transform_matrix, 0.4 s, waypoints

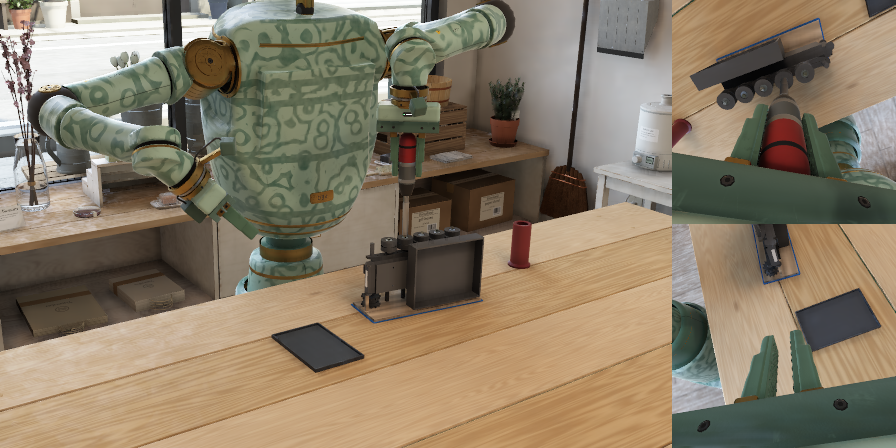R 432 -330 197, 13 69 -71, 98 -18 0, 14. L 464 -17 264, 0 1 -100, -65 -76 -1, 31. Base. Camera 1655 -979 680, -78 53 -32, 56 83 1
right matrix: 0.123 0.984 0.125 0.432 0.700 -0.176 0.692 -0.330 0.704 0.002 -0.711 0.197; gripper: 0.014
left matrix: 0.756 -0.655 0.003 0.464 -0.655 -0.756 0.012 -0.017 -0.006 -0.011 -1.000 0.264; gripper: 0.031
base: 0.000 0.000 0.000

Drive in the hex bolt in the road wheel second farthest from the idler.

right matrix: 0.118 0.984 0.131 0.432 0.698 -0.176 0.694 -0.329 0.706 0.009 -0.708 0.197
left matrix: 0.763 -0.647 -0.001 0.464 -0.647 -0.763 0.009 -0.014 -0.006 -0.007 -1.000 0.263; gripper: 0.000
base: 0.000 0.000 0.001
